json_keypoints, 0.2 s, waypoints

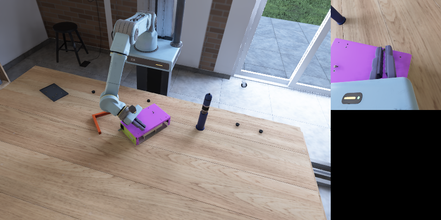R 711 204 90, 16 88 -45, 98 -18 0, 6. Base. Camera 1325 427 825, -71 -14 -69, -26 96 7
{"arm": {"points": [691.8, 98.4, 144.3, 697.9, 206.2, 90.4, 723.3, 201.6, 90.4]}, "base": [0.0, 0.0, 0.000]}

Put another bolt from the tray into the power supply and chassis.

{"arm": {"points": [691.6, 98.3, 141.9, 700.6, 205.6, 87.9, 720.3, 202.1, 87.9]}}
